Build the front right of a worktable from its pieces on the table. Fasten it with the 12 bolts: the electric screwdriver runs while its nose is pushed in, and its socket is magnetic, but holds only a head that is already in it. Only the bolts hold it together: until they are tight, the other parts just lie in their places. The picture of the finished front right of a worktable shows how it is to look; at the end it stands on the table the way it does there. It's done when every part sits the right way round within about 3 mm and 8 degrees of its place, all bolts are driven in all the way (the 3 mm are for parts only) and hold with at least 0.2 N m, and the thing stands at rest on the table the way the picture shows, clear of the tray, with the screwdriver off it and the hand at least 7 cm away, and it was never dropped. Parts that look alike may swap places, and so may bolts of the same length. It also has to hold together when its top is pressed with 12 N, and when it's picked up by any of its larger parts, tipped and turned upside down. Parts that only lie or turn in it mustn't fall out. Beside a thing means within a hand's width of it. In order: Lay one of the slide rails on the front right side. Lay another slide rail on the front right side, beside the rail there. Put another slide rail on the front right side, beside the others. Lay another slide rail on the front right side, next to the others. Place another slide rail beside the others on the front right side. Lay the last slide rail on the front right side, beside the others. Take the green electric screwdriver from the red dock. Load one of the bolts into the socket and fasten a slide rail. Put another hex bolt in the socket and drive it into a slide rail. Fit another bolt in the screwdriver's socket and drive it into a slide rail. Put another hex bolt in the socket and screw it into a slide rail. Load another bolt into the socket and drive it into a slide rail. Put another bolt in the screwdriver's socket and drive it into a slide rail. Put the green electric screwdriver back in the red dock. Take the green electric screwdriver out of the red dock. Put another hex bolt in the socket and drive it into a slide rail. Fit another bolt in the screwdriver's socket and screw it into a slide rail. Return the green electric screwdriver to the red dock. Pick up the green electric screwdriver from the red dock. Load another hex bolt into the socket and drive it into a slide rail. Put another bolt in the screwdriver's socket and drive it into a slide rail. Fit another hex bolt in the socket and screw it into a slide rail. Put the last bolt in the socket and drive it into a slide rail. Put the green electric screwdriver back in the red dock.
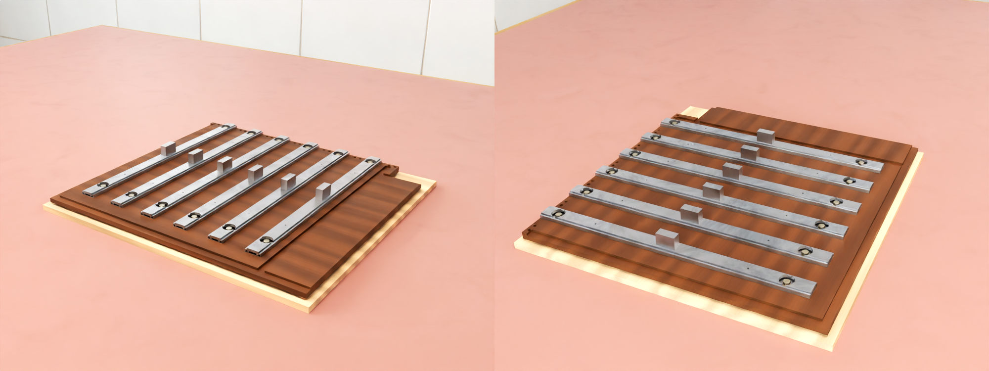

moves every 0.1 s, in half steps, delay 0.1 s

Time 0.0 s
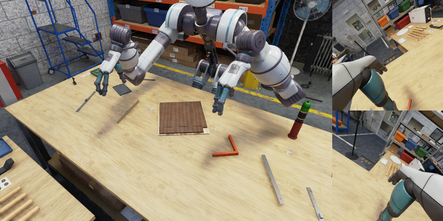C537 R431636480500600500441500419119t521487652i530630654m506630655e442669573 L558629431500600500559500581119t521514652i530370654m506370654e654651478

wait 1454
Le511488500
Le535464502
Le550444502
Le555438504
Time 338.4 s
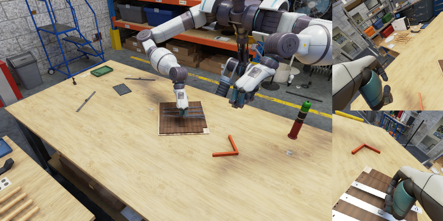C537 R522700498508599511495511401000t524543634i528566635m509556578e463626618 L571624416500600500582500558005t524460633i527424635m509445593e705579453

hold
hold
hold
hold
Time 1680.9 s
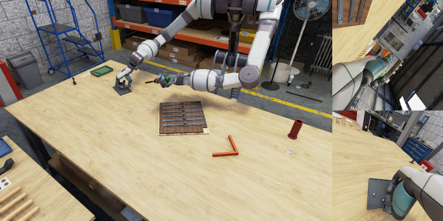C537 R415711600500600492400500494000t524543633i527574636m508554593e495649708 L488639527457414473536456582000t586383598i531442602m507448593e619654527

Rt501505498i501495498m500499496
R498502500500500500500
R498500500500508500500t500499501i500502501m500500502
R496500499500520500500m500501503
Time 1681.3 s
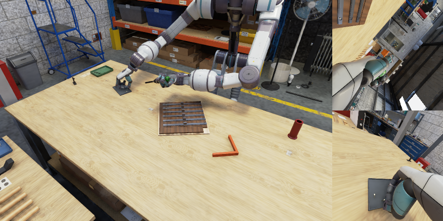C537 R415711600499600493400499499000t525547632i528569634m508553590e496651707 L488639527457414473536456582000t586383598i531442602m507448593e619654527

R496500499500526500500
R494500499500528500500e503522469
R494500501502528500500
R496498501502528500500
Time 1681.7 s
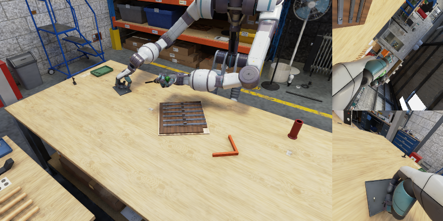C537 R414712600498600493401500516000t524545633i527572635m508554593e498655701 L488639527457414473536456582000t586383598i531442602m507448593e619654527

R497500503500528500500
R497500505500528502500
R497500503502522502500
R497500503502514500500
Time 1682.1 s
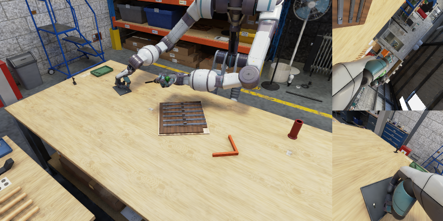C537 R412711600497600493407500536000t524545633i527572635m508554593e499660694 L488639527457414473536456582000t586383598i531442602m507448593e619654527

R498500500500508500500
hold
R505496503502494500500t500498500i499502500
R510490508502484500500
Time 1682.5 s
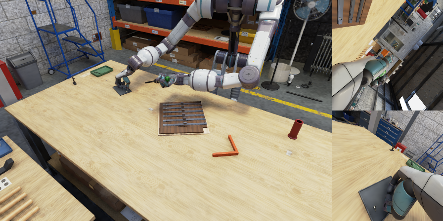C537 R412712601496600493410500543000t524545633i527572635m508554593e500662691 L488639527457414473536456582000t586383598i531442602m507448593e619654527

R513488512500476500500
R513490513498474500500e498472554
R511492512498480500500
hold
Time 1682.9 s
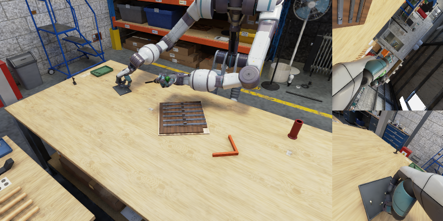C537 R414710603497600494404499528001t524543633i527574635m508554593e499658699 L488639527457414473537457582000t586383598i531442602m507448593e619654527

hold
hold
hold
hold
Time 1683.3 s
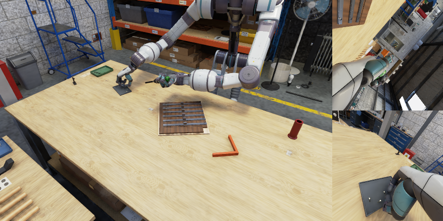C537 R415709603497600493403499525001t524543633i527574635m508554593e499656702 L488639527457414473536456582000t586383598i531442602m507448593e619654527

hold
hold
hold
hold
R500500500
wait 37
R500502498
R497504495
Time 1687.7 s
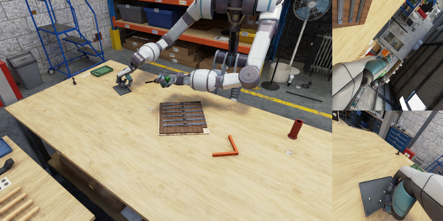C537 R415709603498600493403499525001t524543633i527574635m508554593e499656702 L488639527457414473536456582000t586383598i531442602m507448593e619654527

R494506493
R494506493
R495508495
R496510499
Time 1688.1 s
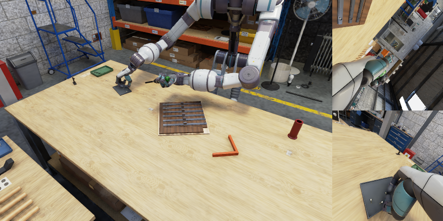C537 R414710602498600493403499525001t524543633i527574635m508554593e499657700 L488639527457414473536456582000t586383598i531442602m507448593e619654527

R498510500
R500510500
R500508500
R500500500
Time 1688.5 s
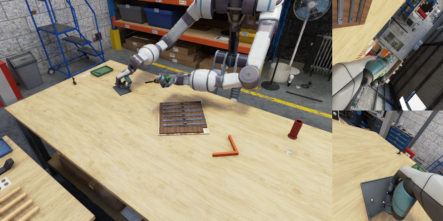C537 R413713602498600493403499525000t524543633i527574635m508554593e499658699 L488639527457414473536456582000t586383598i531442602m507448593e619654527

Ri500500501
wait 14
Ri499501500
hold
hold
hold
hold
hold
hold
hold
hold
hold
Ri500500501
hold
hold
Ri499501501
hold
hold
hold
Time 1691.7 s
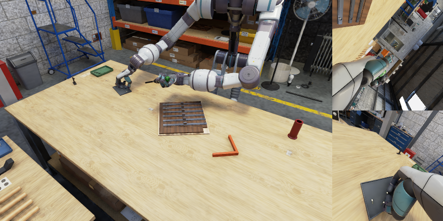C537 R413712602497600493403499525001t524543633i527574636m508554593e499658699 L488639527457414473536457582000t586383598i531442602m507448593e619654527

R498500502
hold
R498502502
hold
Ri500501500
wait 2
R500500500
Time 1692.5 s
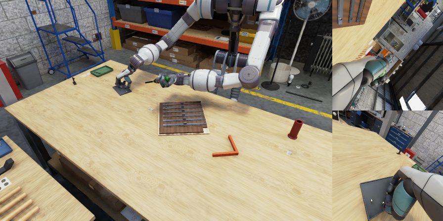C537 R413712602497600493403499525001t524543633i527574635m508554593e499658700 L488639527457414473536456582000t586383598i531442602m507448593e619654527

hold
Ri499501500
hold
hold
hold
hold
hold
hold
Ri500500501
hold
hold
Ri500499500
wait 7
Ri499500500
hold
hold
hold
Rt500502500i500498500
Rt500505500i501495500
hold
Rt500504500i501495500
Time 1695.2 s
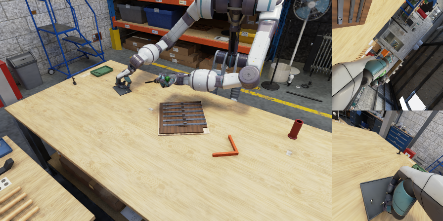C537 R413712602497600493403499525000t524546633i527570636m508554593e499658700 L488639527457414473536456582000t586383598i531442602m507448593e619654527

Rt500503500i500496500
R500502500t500504500
Rt500499500i500499500
Rt500502499i500497499m500500498
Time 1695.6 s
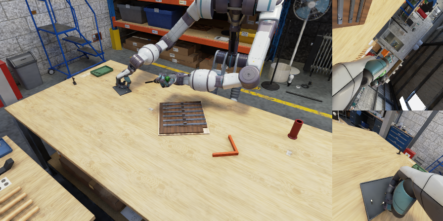C537 R413712602497600493403499525000t524549633i528566636m508554593e499658700 L488639527457414473536457582000t586383598i531442602m507448593e619654527

R500504500m500499496
hold
Rm500500496
Rm500500496
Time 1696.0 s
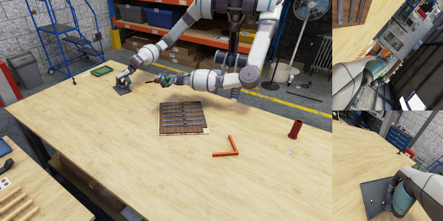C537 R413712602497600493403499525000t524549633i528565635m508554589e499658699 L488639527457414473536457582000t586383598i531442602m507448593e619654527

hold
Ri500498499m500501497
hold
Rm500501498
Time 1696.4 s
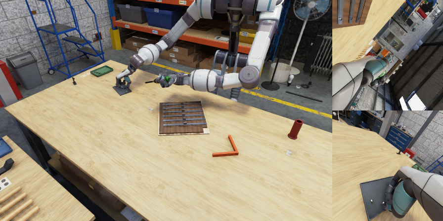C537 R413713602497600493403499525000t524549633i528565635m509554585e499658699 L488639527457414473536456582000t586383598i531442602m507448593e619654527

hold
hold
R500504502
hold
hold
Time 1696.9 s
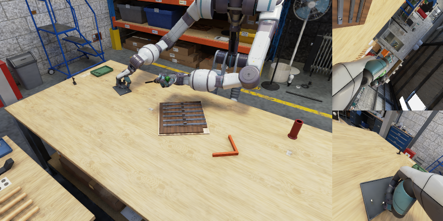C537 R413713602497600493403499525000t524549633i528565635m509555583e499658699 L488639527457414473536457582000t586383598i531442602m507448593e619654527

hold
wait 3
Re614610413
hold
R506500501
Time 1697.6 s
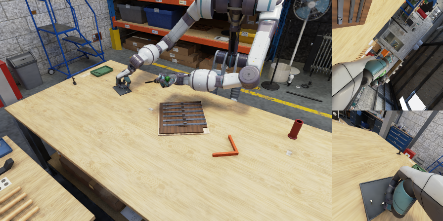C537 R412712602497600493403499524000t524549633i528564635m509555583e504662696 L488639527457414473536457582000t586383598i531442602m507448593e619654527

R504490499
R498484500t501502499i500499500
R498484502
R500486502
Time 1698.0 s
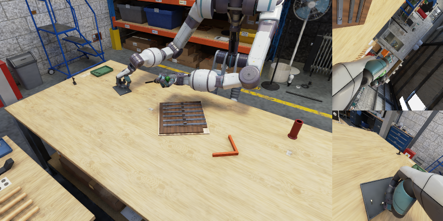C537 R413711602498600493403499525000t524549633i528564635m509555583e513671689 L488639527457414473536457582000t586383598i531442602m507448593e619654527

hold
hold
hold
hold
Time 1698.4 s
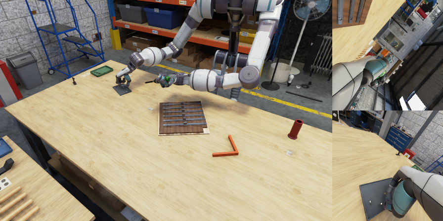C537 R413709602497600493403499525000t524549633i528564635m509555583e513671689 L488639527457414473536457582000t586383598i531442602m507448593e619654527

hold
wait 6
Rt500503498
hold
hold
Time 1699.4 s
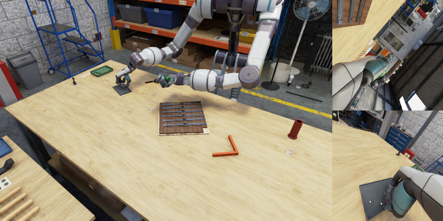C537 R413709602497600493403499525000t524549633i528564635m509555583e513671689 L488639527457414473536457582000t586383598i531442602m507448593e619654527

hold
hold
Rt500502499
hold
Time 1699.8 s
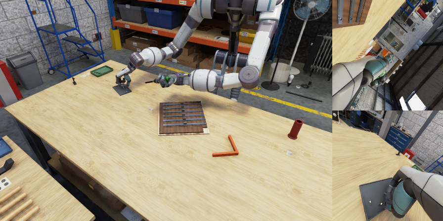C537 R413709602497600493403499525000t524550633i528564635m509555583e513671689 L488639527457414473536457582000t586383598i531442602m507448593e619654527

Ri500499499
hold
hold
Ri500499500
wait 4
R500502500
R500508500
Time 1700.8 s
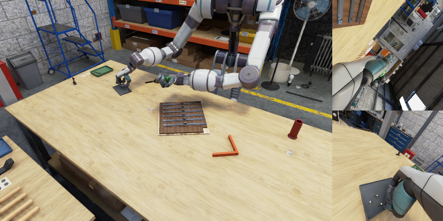C537 R413709602497600493403499525000t524550633i528564634m509555583e513671689 L488639527457414473536457582000t586383598i531442602m507448593e619654527

R502512500
R502514500
hold
R500504500
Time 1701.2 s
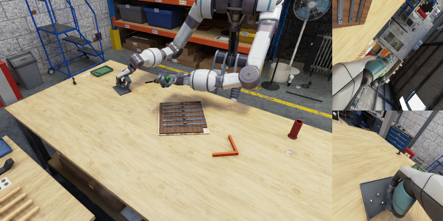C537 R413712602498600493403499525000t524550633i528564634m509555583e513671689 L488639527457414473536456582000t586383598i531442602m507448593e619654527

hold
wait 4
Rt501499500i500503501m500500503
Rt500495500i499507501m500499506
Rt500493501i499509501m500501505
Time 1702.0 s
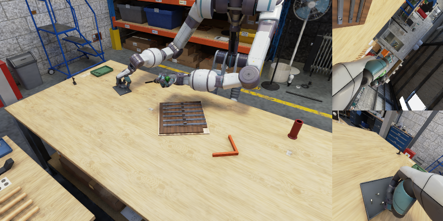C537 R413712602498600493403499525000t524550633i528564635m509555584e514672689 L488639527457414473536456582000t586383598i531442602m507448593e619654527

Rt500494500m500502504
Rt500497500m500500503
Rm500500502
Rm500499502
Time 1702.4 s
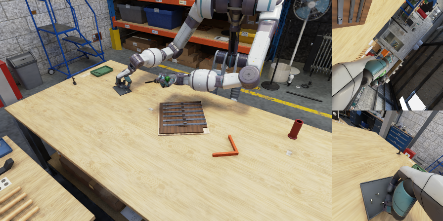C537 R413712602498600493403499525001t524543633i527573636m509555591e514672689 L488639527457414473536456582000t586383598i531442602m507448593e619654527

hold
Rm500499502
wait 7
R500496500500498500500
R500492502500494500500
R501490504500492500500
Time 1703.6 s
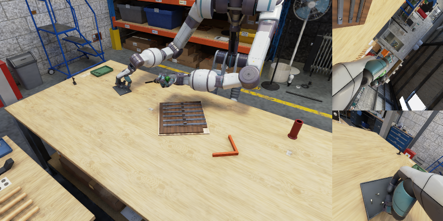C537 R413711602498600493403499524001t524543633i527573636m509554593e514671689 L488639527457414473536456582000t586383598i531442602m507448593e619654527

R501492506500492500500
R501492506500492500500
R501492504500492500500
hold
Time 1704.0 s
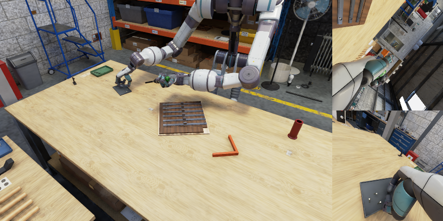C537 R414710603498600493402499518001t524543633i527573636m509554593e513670692 L488639527457414473536457582000t586383598i531442602m507448593e619654527

hold
hold
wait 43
R500494502
R501484504
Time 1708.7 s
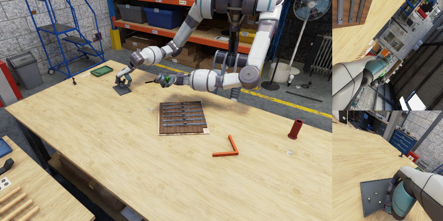C537 R414709603498600493401499516001t524543633i527573636m509554593e513669693 L488639527457414473536456582000t586383598i531442602m507448593e619654527

R503482514
R506490529
R506496536
R507496531
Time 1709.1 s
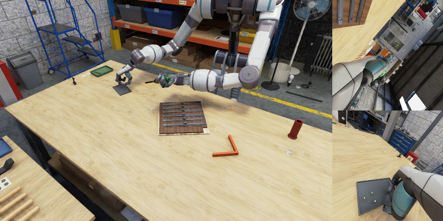C537 R414707607498600493401499517001t524543633i527573636m509554593e514669696 L488639527457414473536456582000t586383598i531442602m507448593e619654527

R504498520e502492520
R502500508
hold
hold
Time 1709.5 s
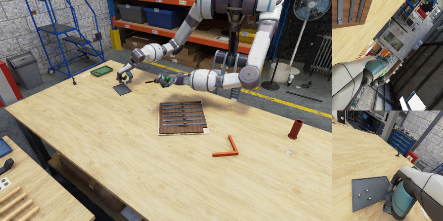C537 R415706611498600493401499516001t524543633i527573636m509554593e515668700 L488639527457414473536457582000t586383598i531442602m507448593e619654527

hold
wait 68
R500490500
R500474498
R499464478499490506500
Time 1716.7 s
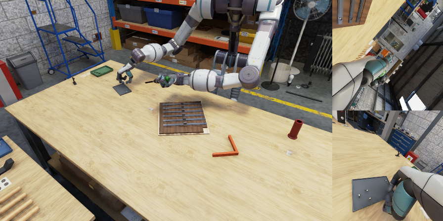C537 R415706611498600493401499517001t524543633i527573636m509554593e515667700 L488639527457414473536456582000t586383598i531442602m507448593e619654527

R501462451495474515500
R504468427493464524500
R508478414492458528500
R509486412490454531500e494488518
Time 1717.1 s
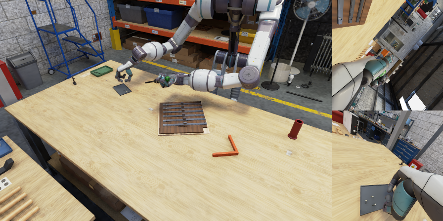C537 R415698601489599490401489501001t524543633i527573636m509554593e513666701 L488639527457414473536457582000t586383598i531442602m507448593e619654527

R506488417488452531500
R507486421488452531500
R509488420490454531500
R515490419491452533500e479482509
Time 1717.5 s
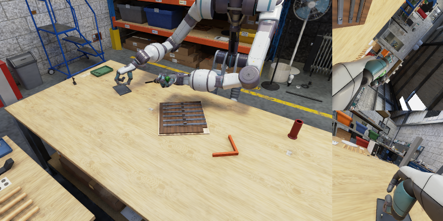C537 R416695582473594478411467469001t524543633i527573636m509554593e510663704 L488639527457414473536456582000t586383598i531442602m507448593e619654527

R519490420491452533500
R522490425492452530500
R526488431492452530500
R529488438495452532500
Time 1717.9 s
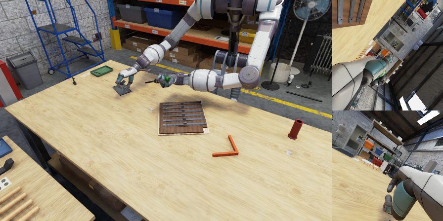C537 R419692565462585463436447444001t524543633i527573636m509554593e504659704 L488639527457414473536456582000t586383598i531442602m507448593e619654527

R531492446497452531500
R528494451496450530500
R527498455498450529500
R528502461500450529500
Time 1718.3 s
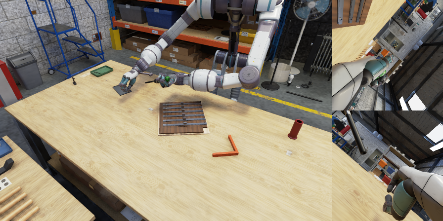C537 R425689552459574447473435429001t524543633i527573636m509554593e496652704 L488639527457414473536456582000t586383598i531442602m507448593e619654527

R531504464502450528500
R530504471502450528500
R530506479505450530500
R526510486508450529500
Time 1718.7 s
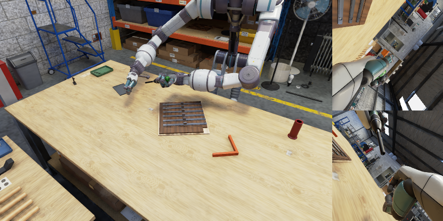C537 R431689543464566434514434426001t524543633i527573636m509554593e483642701 L488639527457414473536456582000t586383598i531442602m507448593e619654527

R520512489510452526500e441442466
R515514495512452526500
R515518501514450526500
R506520509516450525500
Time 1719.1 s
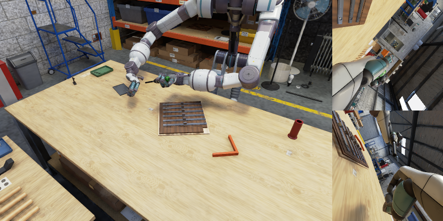C537 R437692540474564428552446434001t524543633i527573636m509554593e472631694 L488639527457414473536456582000t586383598i531442602m507448593e619654527

R502522516520452524500
R497518523522452524500
R492514528524452523500
R487512536527454521500
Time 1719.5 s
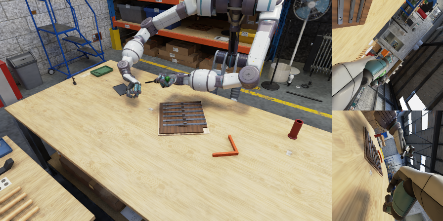C537 R439696543487569429581466452001t524543633i527573636m509554593e463621686 L488639527457414473536456582000t586383598i531442602m507448593e619654527

R480504541531454520500
R475500546535456519500
R469500552537458518500
R462502560540460516500
